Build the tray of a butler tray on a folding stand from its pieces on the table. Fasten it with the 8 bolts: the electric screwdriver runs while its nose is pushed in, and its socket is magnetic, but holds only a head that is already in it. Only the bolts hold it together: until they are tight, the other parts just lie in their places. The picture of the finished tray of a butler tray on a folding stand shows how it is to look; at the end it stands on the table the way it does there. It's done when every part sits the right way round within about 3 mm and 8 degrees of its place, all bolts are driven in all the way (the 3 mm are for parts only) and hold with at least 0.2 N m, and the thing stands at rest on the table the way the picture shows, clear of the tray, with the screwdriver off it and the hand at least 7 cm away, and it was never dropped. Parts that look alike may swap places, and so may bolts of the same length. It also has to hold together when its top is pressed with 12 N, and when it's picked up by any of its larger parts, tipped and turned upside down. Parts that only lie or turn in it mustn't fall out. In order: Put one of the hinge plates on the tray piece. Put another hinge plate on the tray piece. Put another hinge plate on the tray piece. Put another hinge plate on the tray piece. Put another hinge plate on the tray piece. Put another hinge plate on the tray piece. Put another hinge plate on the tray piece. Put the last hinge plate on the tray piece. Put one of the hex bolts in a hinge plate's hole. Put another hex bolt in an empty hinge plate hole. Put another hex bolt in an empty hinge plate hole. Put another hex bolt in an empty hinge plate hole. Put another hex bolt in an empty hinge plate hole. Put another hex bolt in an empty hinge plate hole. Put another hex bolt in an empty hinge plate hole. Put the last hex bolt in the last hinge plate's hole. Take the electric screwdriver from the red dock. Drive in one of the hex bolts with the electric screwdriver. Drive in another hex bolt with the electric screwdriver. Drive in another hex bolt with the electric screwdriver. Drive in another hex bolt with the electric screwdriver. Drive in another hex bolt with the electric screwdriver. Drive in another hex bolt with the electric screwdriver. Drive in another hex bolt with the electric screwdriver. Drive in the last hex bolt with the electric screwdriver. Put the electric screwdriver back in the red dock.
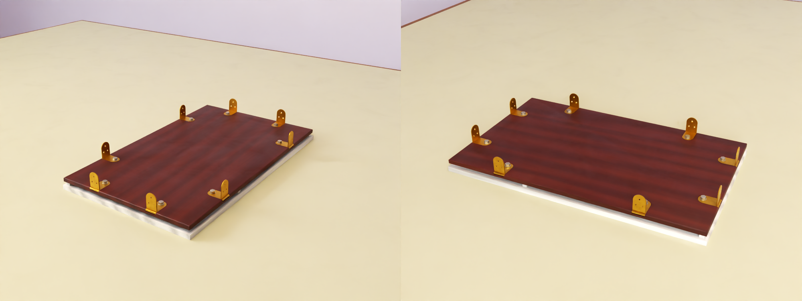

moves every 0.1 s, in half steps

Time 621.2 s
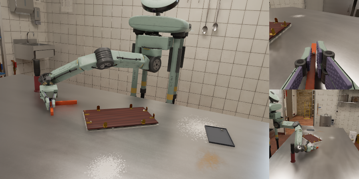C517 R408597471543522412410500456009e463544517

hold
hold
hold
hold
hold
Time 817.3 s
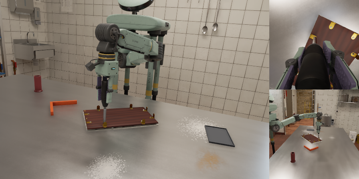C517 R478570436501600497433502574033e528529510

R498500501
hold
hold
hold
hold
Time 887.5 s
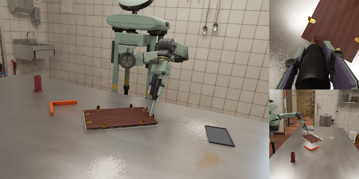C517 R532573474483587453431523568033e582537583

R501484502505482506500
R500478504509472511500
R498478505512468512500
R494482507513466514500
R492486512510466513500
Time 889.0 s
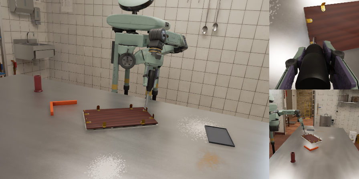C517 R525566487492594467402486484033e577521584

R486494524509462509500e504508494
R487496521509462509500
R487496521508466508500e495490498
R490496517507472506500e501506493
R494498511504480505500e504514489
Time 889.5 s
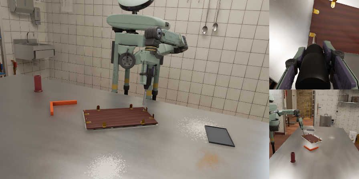C517 R522566493495596471413481455033e578522583

hold
hold
hold
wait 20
R500498500502500499500
R498500490509500496500
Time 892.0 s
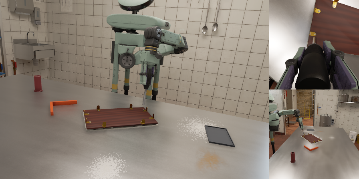C517 R522566493495596472414481453033e578523582

R494502476517500495500e487490436
R491502465523500492500e483500409
R491504460525500491500
R490504463526498489500
R489504465526498489500
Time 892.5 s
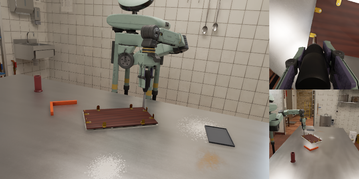C517 R520567485502600492413497450033e572520562

R490502472520500491500e468494429
R493502475516500493500
R497506484509500496500e486510464
R499508492
R500506500
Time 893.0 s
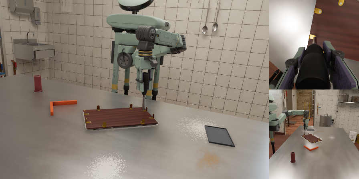C517 R519569479507600505414508450033e567520549

R501504502
hold
R500502500
R501500502
hold
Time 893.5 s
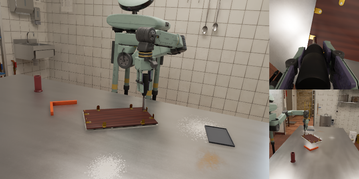C517 R519570479507600505413508451033e567521549

R502498499
hold
R499500498
hold
R497500499
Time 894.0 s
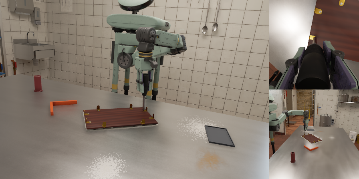C517 R519570479507600505414508450033e567521549

R497502497502502499500
R493502494506510495500
R490502491510518493500
R487504490514524492500
R486504489516528491500
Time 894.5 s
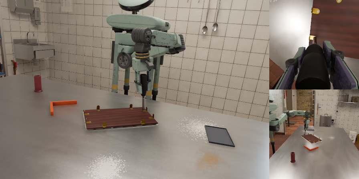C517 R517570477513599510409516462033e563519543

R486504489516532493500
R488504488516534497500
R489506490515536500500
R490506491515534500500
R493504494513534501500
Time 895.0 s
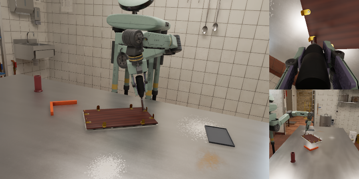C517 R514571474523595519403525495033e556520533

R496504495513536505500
R497504497514536507500e490496493
R497504497513534505500e487486495
R496502495513534505500
R495502494514536507500
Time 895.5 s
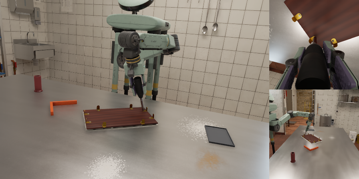C517 R513572473527594523406520529033e552520530

R496502495514536507500
R497502497512536508500
R497500497512534508500e494494496
R497500497512534508500
R497500497512534508500
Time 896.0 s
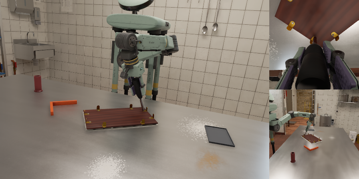C517 R512573472529592526420509559033e550521527

R497500499510530509500e493496499
R500498500508524508500e496484506
R503498503504518509500e504482514
R507494506498510510500
R509492509491504510500
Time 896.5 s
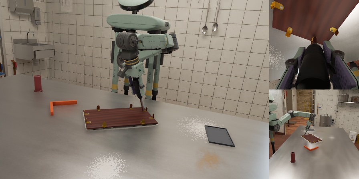C517 R512573473528593524433500575033e551518529

R512490512488500512500
R515490513485500515500
R515492513487500515500
R512494512489500514500
R511496510489500514500
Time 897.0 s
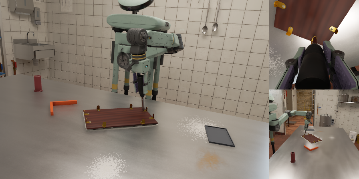C517 R516571476516598513434501575033e560519540

R511494510490500511500
R510494507491500510500
R506496504494500507500
R503500503
R501502502
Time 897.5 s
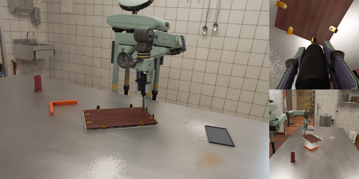C517 R518570478509599507434501575033e565521546

hold
R501500502498498501500
R504500505494500505500
R509500509491500510500
R512502512490500513500
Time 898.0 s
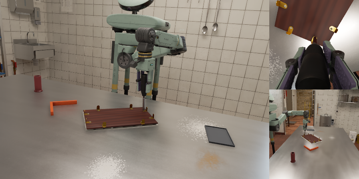C517 R519570479506600503433502575033e568522549

R513502514488500512500
R507502510492500508500
hold
R500502500
hold
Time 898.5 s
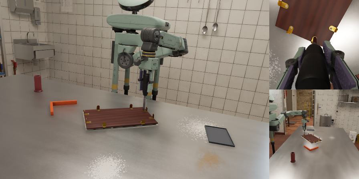C517 R521570481501600498433502575033e572525555

hold
hold
hold
hold
hold
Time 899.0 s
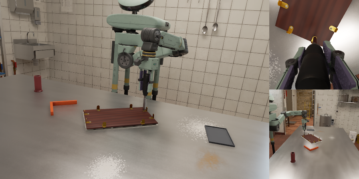C517 R521570481501600497433502574033e572525555

hold
hold
hold
hold
hold
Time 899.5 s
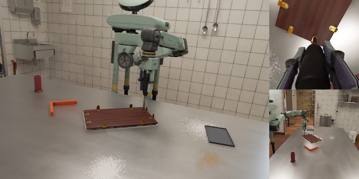C517 R521570481501600497433502574033e572525555

R500504500
R500506500
R500508500
R500508500
R502510499
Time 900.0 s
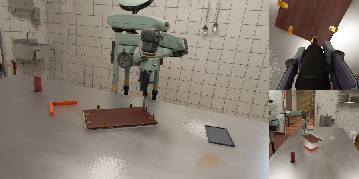C517 R521571481501600498433502574033e572525555

hold
R500508500
R499510498500500500500
hold
R502512499
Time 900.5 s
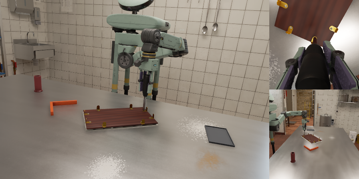C517 R521571481500600498433502574033e572525555

R500512500
R500514500
hold
R500516500
hold
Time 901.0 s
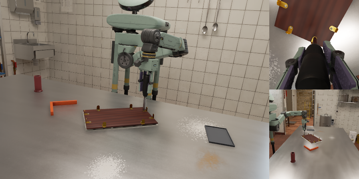C517 R521572481500600497433502574033e572525555

hold
hold
hold
hold
hold
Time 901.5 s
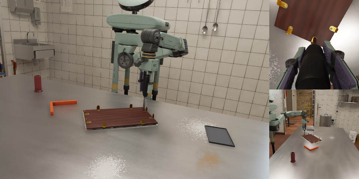C517 R521572481500600497433502574033e572526555

hold
hold
hold
hold
hold
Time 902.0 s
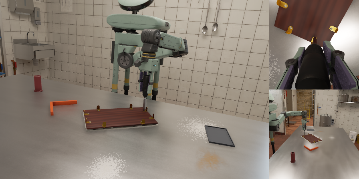C517 R521572481500600497433502574033e572526555

hold
hold
hold
hold
hold
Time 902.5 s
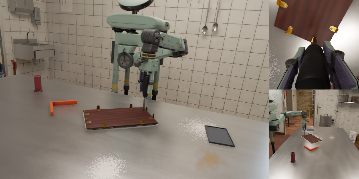C517 R521572481500600497433502574033e572526555

hold
hold
hold
hold
hold
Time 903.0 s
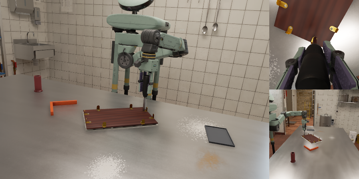C517 R521572481500600497433502574033e572526555

hold
hold
hold
hold
hold
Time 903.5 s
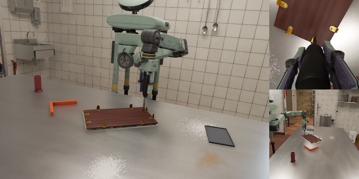C517 R521572481500600497433502574033e572526555

hold
hold
hold
R500510500
R500504500
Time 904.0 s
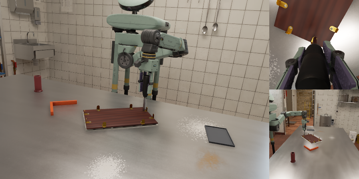C517 R521572481500600497433502574033e572526555

R501496502
R503496507495500502500
R506500513489500505500
R509502520482500508500
R511504524478500510500
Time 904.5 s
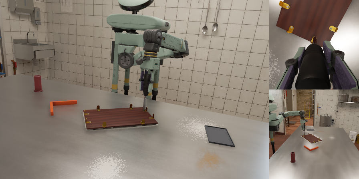C517 R522571484496599487433507574033e575528562

R511504526474500511500
R511506524474500511500
R511506526474500511500
R511508526474500511500
R511510526474500511500
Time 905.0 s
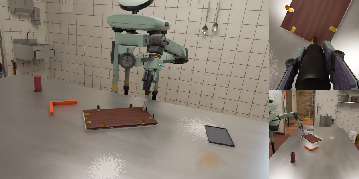C517 R525573491486592463432518571033e583540583

R510508522476500511500
R507502516484500507500
R502496510491500504500
R500496504
R501498502
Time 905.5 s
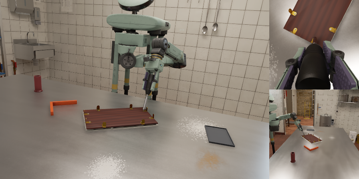C517 R526573494482587453431523568033e584550595

hold
hold
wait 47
R501492502504492505500
R501486502507482510500
R500482500510476513500
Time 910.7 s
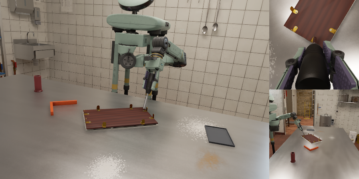C517 R526572494482587455424517563033e584548594

R500482500513472514500
R498484501513470514500
R495486502513470514500
R492488501513470514500
R489488500513468514500
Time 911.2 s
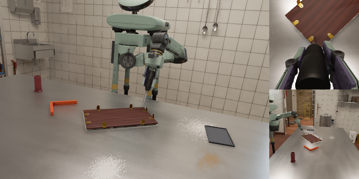C517 R525568495482590461409499541033e583541592

R487492499512468512500
R483494501512468512500
R483496501512470512500
R482494499512470512500
R482494499512470512500
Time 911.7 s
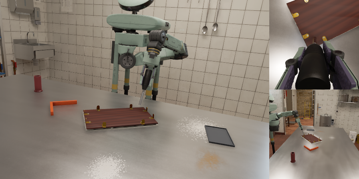C517 R521567494482592466402486512033e581533588

R482494499514468511500
R482494499513468510500
R482494499513468510500
R483494501511468510500
R483494501511468510500
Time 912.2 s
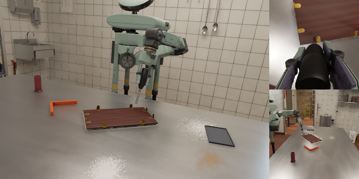C517 R516566494483594472405477481033e579525584

R482496499513466510500
R482496499512466508500e488476479
R482494499511470506500e497498473
R485494500510476507500
R493496499506486504500
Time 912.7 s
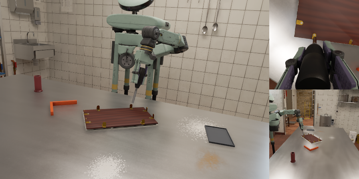C517 R512565494483596477415474454033e577522579

R498498501503494501500
hold
R500498500
hold
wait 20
R496500491505500498500e497506469
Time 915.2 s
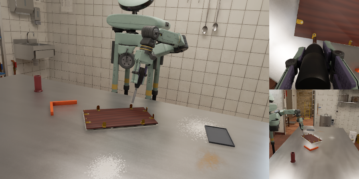C517 R511565494483596478415474453033e577521578

R492504477514500492500e491508432
R487508466520500487500e480506406
R485508465521500484500e471504401
R486506473518500487500
R492506482513500490500
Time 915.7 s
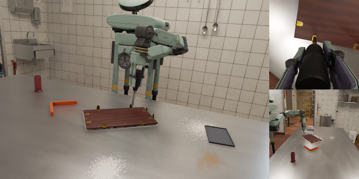C517 R508567487493600494414491450033e572522557

R496506491506500495500
R498506496
R500506500
R499504503
R498502501
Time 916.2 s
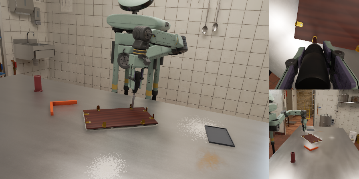C517 R508569486495600497413494450033e570521555

R500502500
R500500500
hold
R501498502
hold
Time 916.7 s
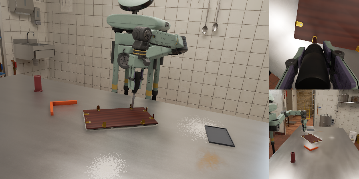C517 R508570486495600497413494450033e570522555

R503498501
R504500500
R504500500500502500500
R504500500
R508500503496510506500
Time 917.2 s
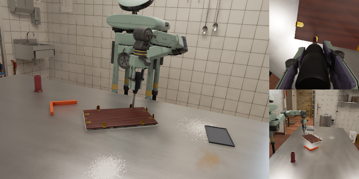C517 R509570486495600497413494451033e571522555

R514502507492518512500
R517504508490526513500
R517504508489530514500e526540534
R517506508488532512500
R514506507489534509500
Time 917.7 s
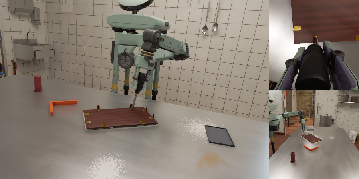C517 R513571488481598490406479474033e578533564

R511506504488534508500
R508506503489536505500
R508506503488536503500
R508504503487536501500
R508504503487536501500
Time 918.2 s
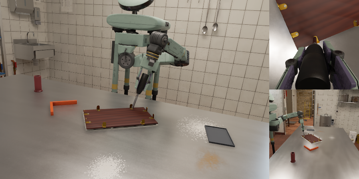C517 R515572489472595486404473508033e581543568

R505504502487536499500
R505504502487536499500
R505504502487536499500
R505502502487536499500
R505502502486536498500
